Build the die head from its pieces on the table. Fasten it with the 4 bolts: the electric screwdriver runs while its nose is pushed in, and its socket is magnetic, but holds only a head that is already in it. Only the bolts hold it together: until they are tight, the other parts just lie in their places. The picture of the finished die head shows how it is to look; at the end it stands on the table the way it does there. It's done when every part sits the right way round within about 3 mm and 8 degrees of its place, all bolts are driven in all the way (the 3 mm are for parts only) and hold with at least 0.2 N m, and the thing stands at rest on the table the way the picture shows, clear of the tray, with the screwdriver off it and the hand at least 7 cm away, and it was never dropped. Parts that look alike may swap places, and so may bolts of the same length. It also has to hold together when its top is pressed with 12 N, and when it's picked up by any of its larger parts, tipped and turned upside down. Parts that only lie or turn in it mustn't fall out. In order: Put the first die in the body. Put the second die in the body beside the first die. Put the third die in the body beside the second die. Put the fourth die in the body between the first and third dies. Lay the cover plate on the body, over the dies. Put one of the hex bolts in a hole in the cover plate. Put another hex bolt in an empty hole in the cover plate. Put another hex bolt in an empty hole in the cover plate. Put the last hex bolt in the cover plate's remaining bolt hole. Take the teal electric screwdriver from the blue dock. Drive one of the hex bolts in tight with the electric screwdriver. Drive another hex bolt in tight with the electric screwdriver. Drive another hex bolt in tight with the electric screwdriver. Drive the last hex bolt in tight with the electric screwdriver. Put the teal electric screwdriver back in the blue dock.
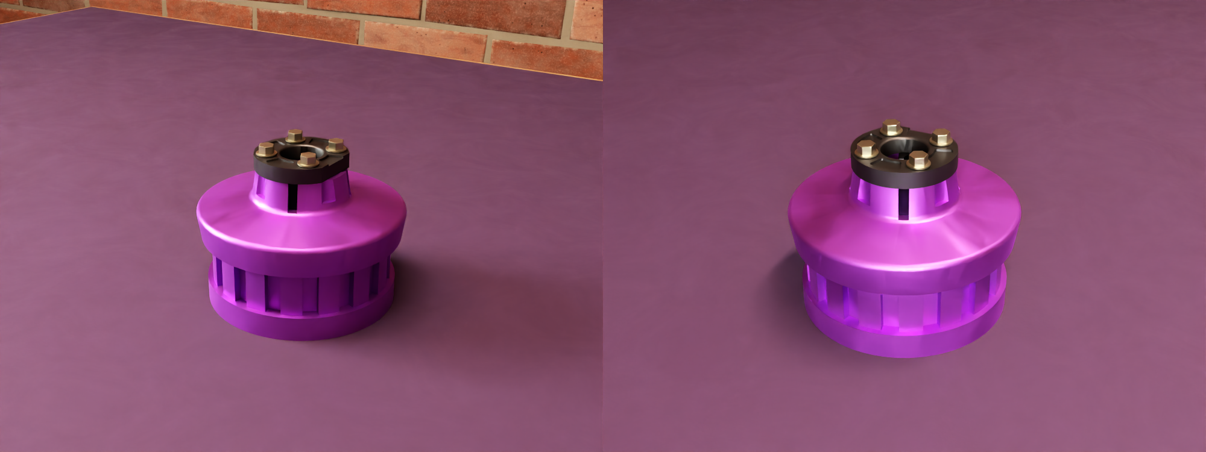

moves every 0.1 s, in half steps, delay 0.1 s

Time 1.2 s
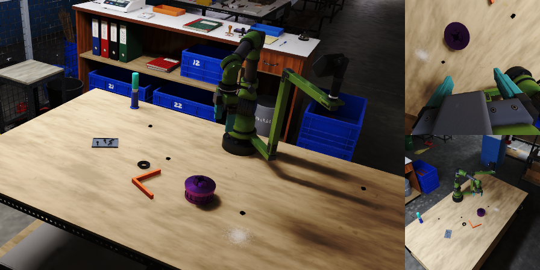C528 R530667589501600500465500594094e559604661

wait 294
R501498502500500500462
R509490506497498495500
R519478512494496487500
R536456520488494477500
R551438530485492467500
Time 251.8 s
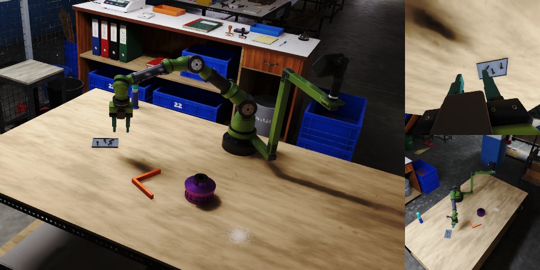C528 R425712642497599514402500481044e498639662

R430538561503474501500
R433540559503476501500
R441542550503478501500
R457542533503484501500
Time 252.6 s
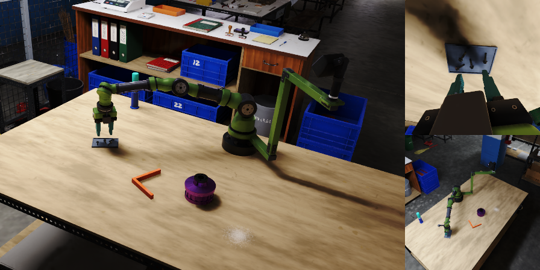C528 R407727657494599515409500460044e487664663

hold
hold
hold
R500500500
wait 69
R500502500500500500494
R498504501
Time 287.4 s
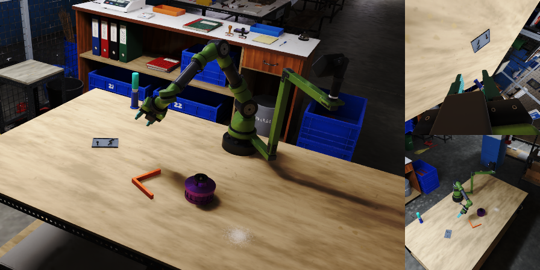C528 R450692632459576551412452501043e523616656

R441544557471538483500
R439546558471538483500e435550535
R439550553474538483500
R441554550474538483500
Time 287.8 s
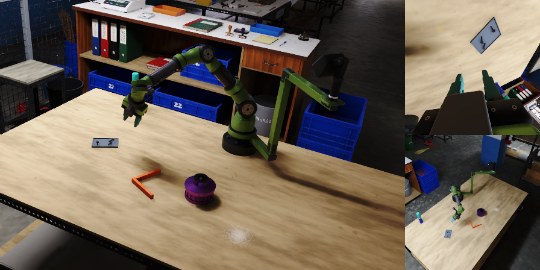C528 R437702645485590541413468537043e509625663

R444556546473536486500
R447556544473534486500
R452556541476532487500
R455556537478530487500
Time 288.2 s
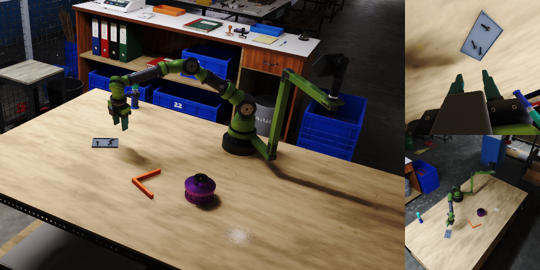C528 R425714654505597523424489564043e496642668

R465554528485522490500
R477550516491512496500
R486534508495506499500
R494520501
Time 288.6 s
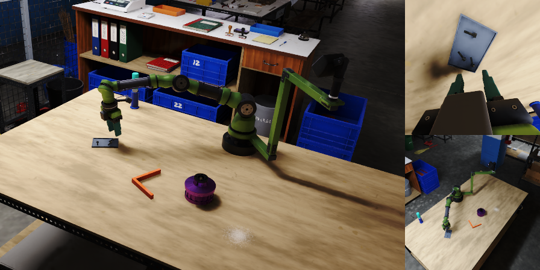C528 R418726660514598511433501575043e487662668

R497508499
hold
hold
hold
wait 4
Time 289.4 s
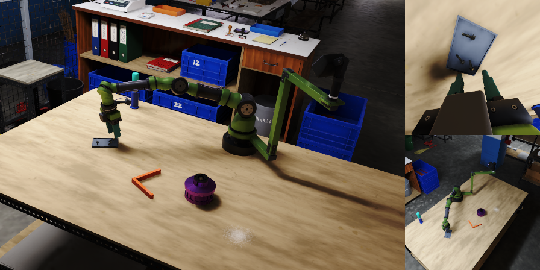C528 R418727660514598511434501575043e487665667

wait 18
R500502500500500500494
R501504502
R503506501
R503508501500500500494
R501510502500500500494
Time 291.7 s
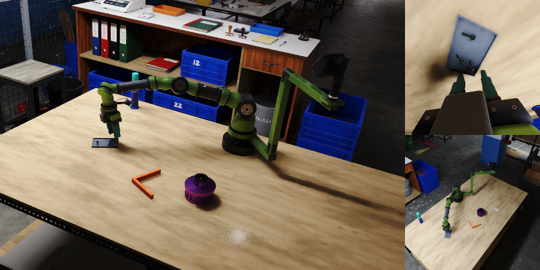C528 R418728660514598511434501575035e487664668

R501510502500500500494
R503512501500500500494
R500512500500500500494
R500512500500500500494
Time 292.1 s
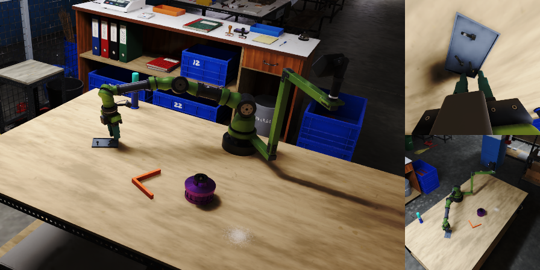C528 R419731660514598511434501575023e487664669

R500514500500500500494
R500510500500500500495
R500506500
hold
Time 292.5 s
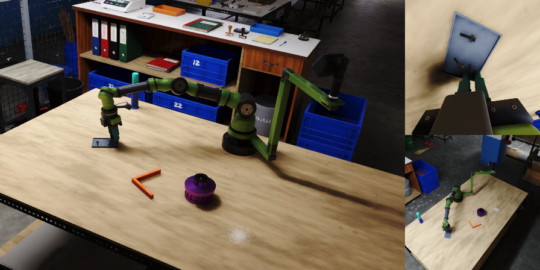C528 R419733660514598511434501575014e486665669

R499504498500500500495
hold
R502504499500500500496
hold
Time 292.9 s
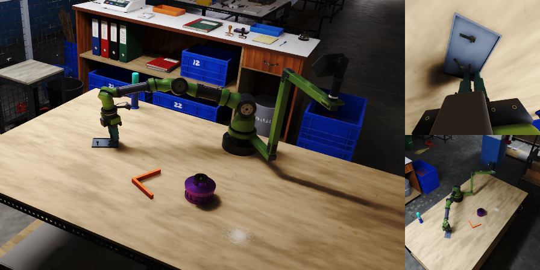C528 R418733660514598511434501575011e486666669

hold
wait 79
R500502500
R500496500
R502486499500498500500
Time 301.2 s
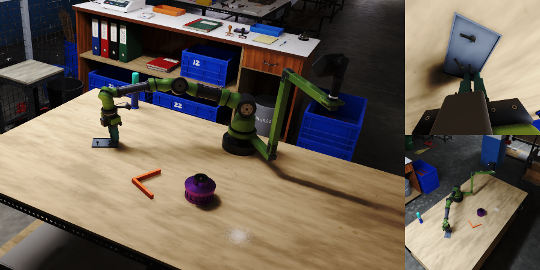C528 R418733660514598511434501575010e486665669

R506472494499492503500
R513466487496482505500
R521464480491466508500e525428541
R530466472487454510500
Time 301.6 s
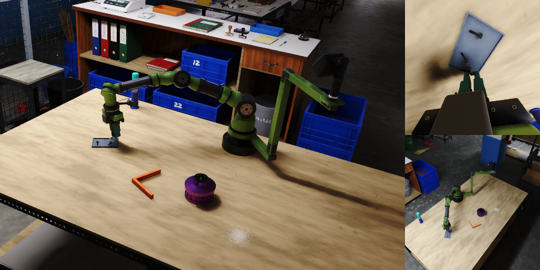C528 R420727658510599510426501568010e488658671

R534468463484448512500
R535470458484446512500
R540470457483444515500
R541470456483444518500
